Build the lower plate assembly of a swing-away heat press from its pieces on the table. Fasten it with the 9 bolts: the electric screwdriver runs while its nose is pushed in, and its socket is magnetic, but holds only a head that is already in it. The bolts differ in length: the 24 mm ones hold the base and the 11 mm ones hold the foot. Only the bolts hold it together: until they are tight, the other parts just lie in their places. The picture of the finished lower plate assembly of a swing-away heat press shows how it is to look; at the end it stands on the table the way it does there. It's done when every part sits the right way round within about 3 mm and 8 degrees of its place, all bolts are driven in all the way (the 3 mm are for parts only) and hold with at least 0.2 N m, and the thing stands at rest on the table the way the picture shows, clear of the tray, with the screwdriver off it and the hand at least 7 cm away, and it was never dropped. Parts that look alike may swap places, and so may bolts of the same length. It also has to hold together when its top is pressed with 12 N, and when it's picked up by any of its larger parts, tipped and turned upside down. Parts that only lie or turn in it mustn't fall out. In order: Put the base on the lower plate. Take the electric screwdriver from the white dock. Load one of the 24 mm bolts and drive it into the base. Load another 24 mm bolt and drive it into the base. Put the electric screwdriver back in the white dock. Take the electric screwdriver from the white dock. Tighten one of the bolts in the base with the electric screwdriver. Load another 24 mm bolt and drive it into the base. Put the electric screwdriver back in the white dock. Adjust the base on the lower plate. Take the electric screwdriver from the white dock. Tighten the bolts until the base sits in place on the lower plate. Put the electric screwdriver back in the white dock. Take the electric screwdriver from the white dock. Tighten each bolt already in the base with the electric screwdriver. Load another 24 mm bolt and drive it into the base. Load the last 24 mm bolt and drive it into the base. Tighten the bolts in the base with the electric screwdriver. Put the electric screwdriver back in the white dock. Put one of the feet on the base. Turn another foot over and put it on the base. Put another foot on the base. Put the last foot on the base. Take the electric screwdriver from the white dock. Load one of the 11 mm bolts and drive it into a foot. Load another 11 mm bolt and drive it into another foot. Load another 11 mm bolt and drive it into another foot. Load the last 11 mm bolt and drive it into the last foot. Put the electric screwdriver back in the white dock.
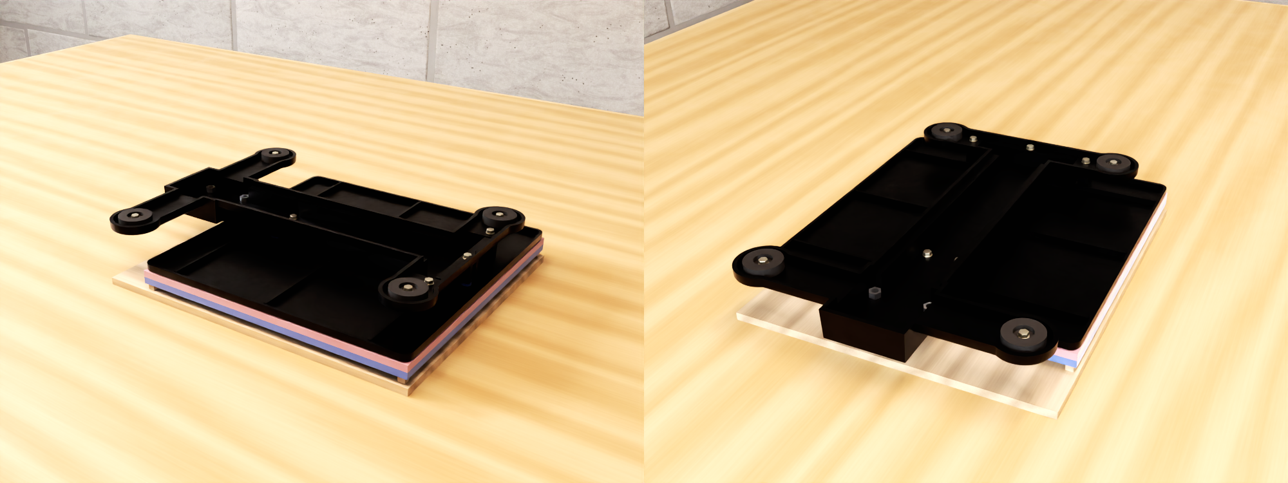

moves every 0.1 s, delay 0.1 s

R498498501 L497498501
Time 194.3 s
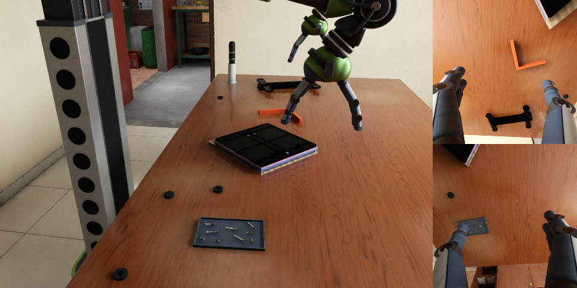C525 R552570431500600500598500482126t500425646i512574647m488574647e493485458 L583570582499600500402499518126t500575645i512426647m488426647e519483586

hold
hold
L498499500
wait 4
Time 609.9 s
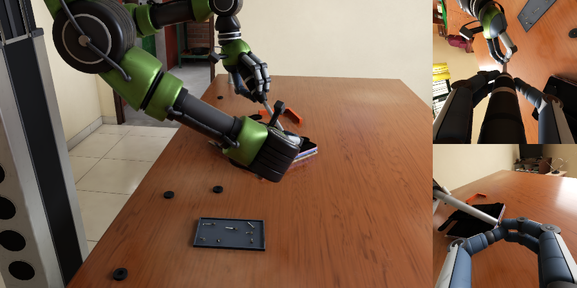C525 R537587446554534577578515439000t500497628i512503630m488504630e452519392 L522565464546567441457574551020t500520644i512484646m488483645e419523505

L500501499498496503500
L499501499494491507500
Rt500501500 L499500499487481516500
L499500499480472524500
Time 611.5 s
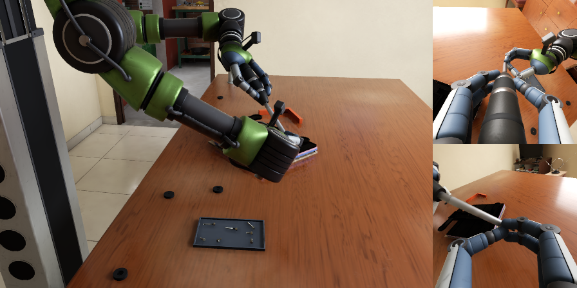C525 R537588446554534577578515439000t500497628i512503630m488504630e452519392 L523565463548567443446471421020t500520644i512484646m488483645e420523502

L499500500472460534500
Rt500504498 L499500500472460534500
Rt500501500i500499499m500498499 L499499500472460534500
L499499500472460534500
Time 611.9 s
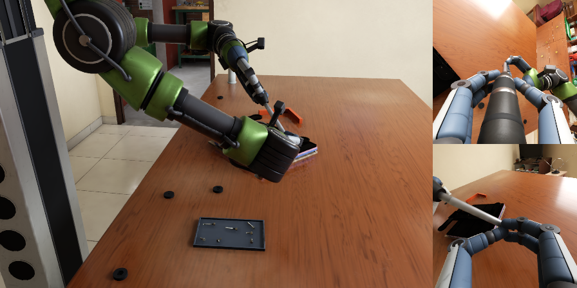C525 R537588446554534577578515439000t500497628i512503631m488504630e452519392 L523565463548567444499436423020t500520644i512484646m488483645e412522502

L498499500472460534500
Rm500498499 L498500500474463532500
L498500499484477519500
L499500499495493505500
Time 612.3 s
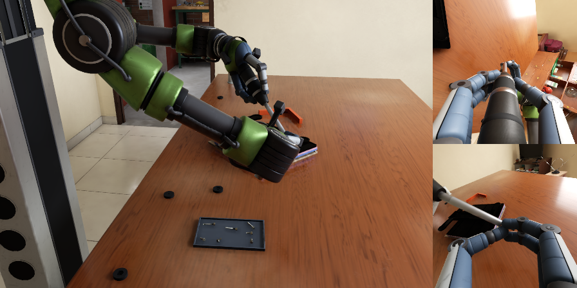C525 R537587446554534577578515439000t500497628i512504631m488504630e452519392 L523565463547568443544426449020t500520644i512484646m488483645e406520502

L499500499503503497500
L500500499505506495500
hold
L499500499502503498500
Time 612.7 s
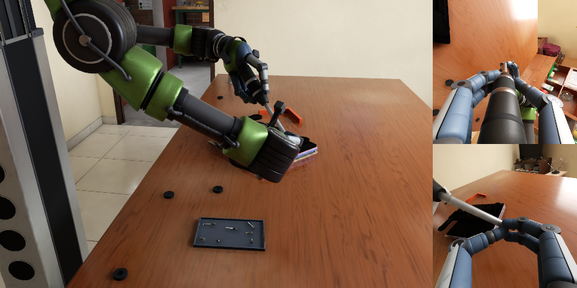C525 R537588446554534577578515439000t500497628i512504631m488504630e452519392 L523565463548568444544426449020t500520644i512484646m488483645e405520503

hold
hold
hold
hold
Lm500525489
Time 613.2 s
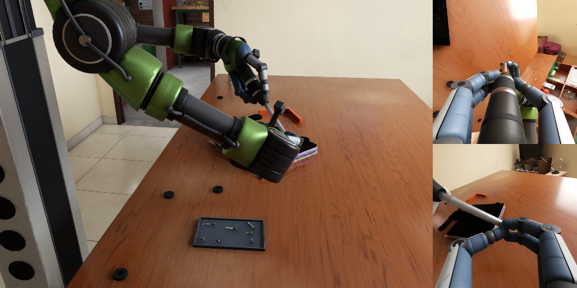C525 R537588446554534577578515439000t500497628i512504631m488504630e452519392 L523565463548568444543426448020t500520644i512484646m488483646e405520503

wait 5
Rt500499500
R499500500i500499499m500499499
Rm500499500
R500500499
R500501499
R501501499
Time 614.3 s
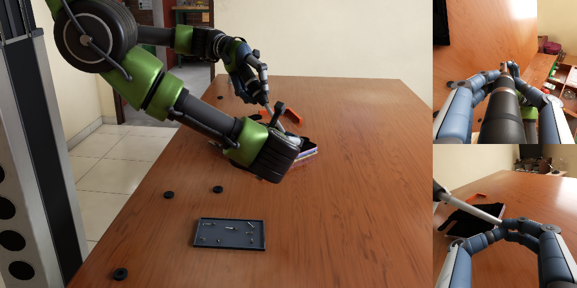C525 R537588445554534577578515439000t500496628i512504630m488505631e453519392 L523566463547568444543426448020t500520644i512484646m488483646e405520503

R501502498t500500501
R502502498 L499498500
R502502497
R502503497
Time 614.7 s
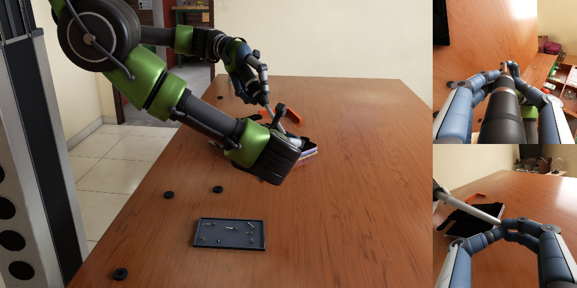C525 R538589445554534577578515439000t500496629i512504630m488504631e454519392 L523566463547568444543426447020t500520644i512484646m488483646e405520503

hold
R501502498
R500502499
hold
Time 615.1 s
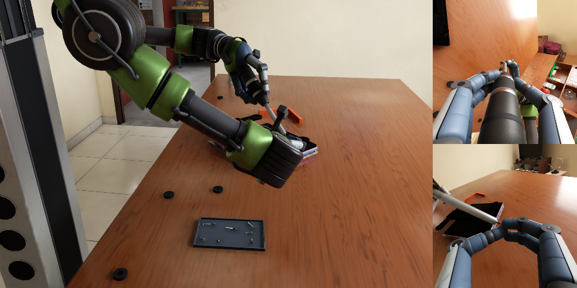C525 R539590444554534577578515439000t500496629i512504630m488504631e456518392 L523566463547568444543426447020t500520644i512484646m488483646e405520503

hold
hold
hold
hold
hold
hold
hold
hold
hold
hold
hold
hold
hold
hold
hold
hold
Lm500525488
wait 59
Rm500499499
Rt500497500i500502500m500502499
Rt500495500i500505500m500504499
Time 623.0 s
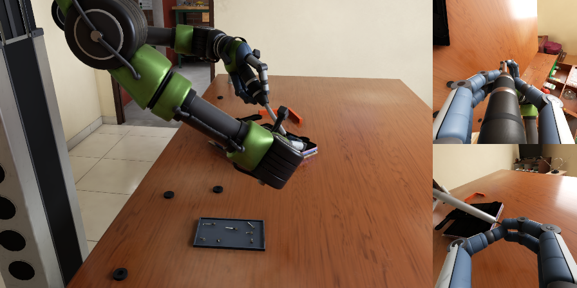C525 R539590444554534577578515439000t500496629i512504630m488504631e457518392 L523566463547568444543426447020t500520644i512484646m488483646e405520503

Rt500494501i500505500m500505500
Li500522490
Rt500499500m500501500
Rt500498500i500503500m500502500
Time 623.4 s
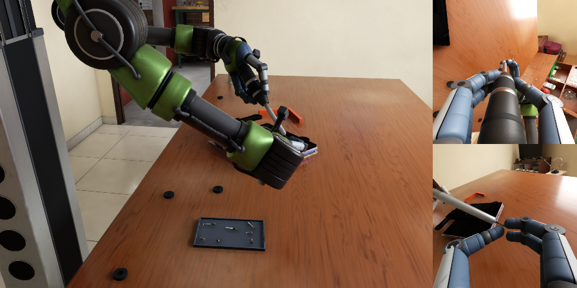C525 R539590444554534577578515439003t500489630i512510630m488510630e457518392 L523565463547568444543426447020t500520644i512484646m488483646e405520503

Rt500499500i500501500m500501500
R498498499t500497500i500503500m500503500 L498497502
R497498497t500499500i500501500m500501500 L497496503
R496497494t500497500i500502500m500503500 L498494505
R494496492t500498500m500502500 L501492507
R491496488499500500500 L508491509
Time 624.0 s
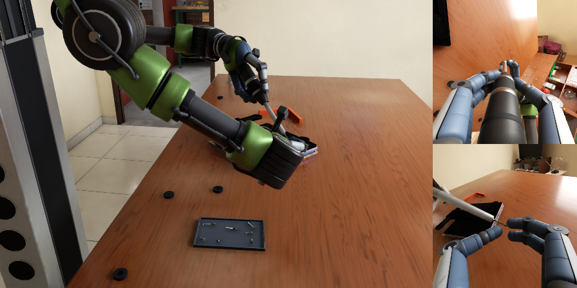C525 R538589443554534577578515439008t500487630i512512630m488512630e455518391 L523565464547568444543426447020t500520644i512484646m488483646e405520502

R488496484499500501500i500501500 L515491511
R485497479496501503500 L522492514502501500500
R480500475493502506500 L527494516504502500500
R473503471488503511500 L529496519509505500500
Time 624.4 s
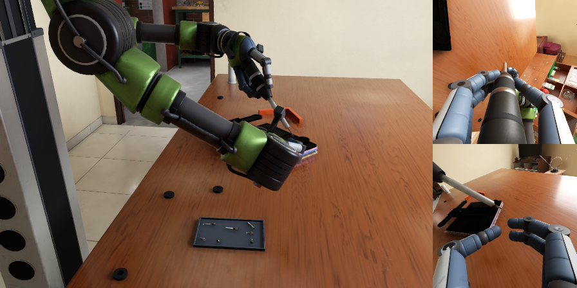C525 R535589438553537576577515438010t500486630i512513631m488513631e448520390 L528562467547568444542427447020t500520644i512484646m488483646e410521502

R466505469483504516500 L528498521514509501500
R461507467479506521500 L527501524520512503500
R458509467475508525500 L525504527525515505500
R457511468473510527500 L523506528529517508500
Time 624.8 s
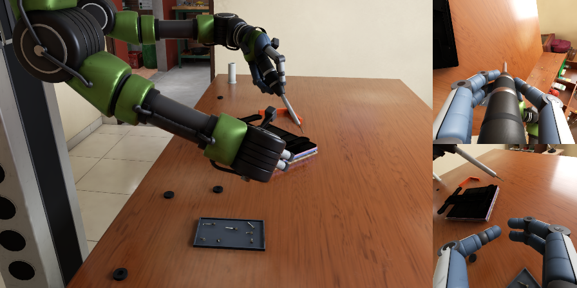C525 R525591428548558565572516432010t500486630i512513631m488513631e432523391 L536563474541577450538436433020t500520644i512484646m488483646e424523502

R458512469472512529500 L522507529531518510500
R458512470473514529500 L521507528532517513500
R459512470473515529500 L520507527531516515500
R461512472474515528500 L518508524529514516500
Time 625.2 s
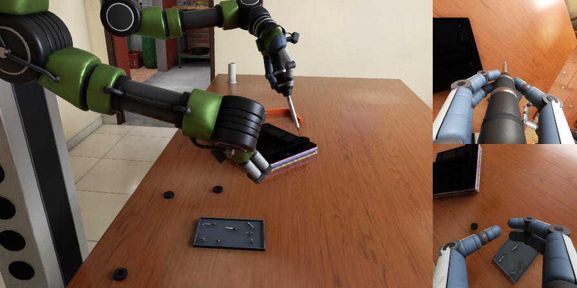C525 R512596418533586539558514420010t500486630i512513631m488513631e421523393 L543566483524593472528465410020t500520644i512484646m488483646e441522505

R463513473475515527500 L516509520525512516500
R467514477478514523500 L512512516520509514500
R473516481481512519500 L508516511515506511500
R480517486486509514500 L505518507510504507500
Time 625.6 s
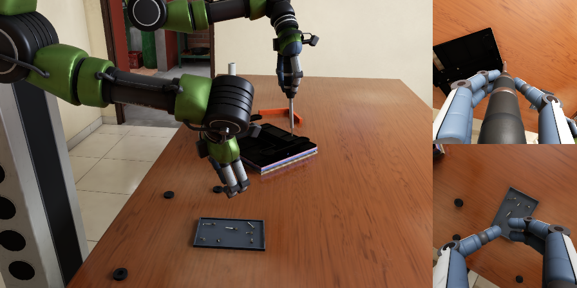C525 R500600409511599511541506409010t500486630i512513631m488513631e419523393 L548570490506600495519494402020t500520644i512484646m488483646e456519505

R487517491491506510500 L502519503
R492515495495504505500 L500516501
R496512498 L499512501
R498508499499501501500 L499507501
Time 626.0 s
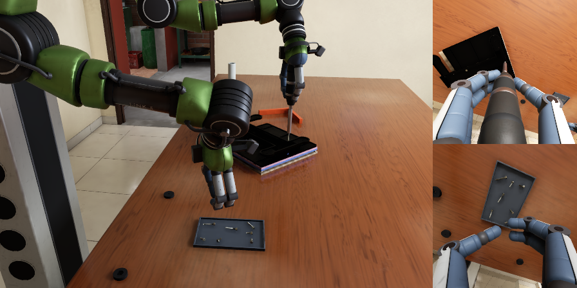C525 R496605406501600500534500406010t500486630i512513631m488513631e420523393 L549576491501600501517501401020t500520644i512484646m488483646e459518504

hold
L499501500
hold
hold
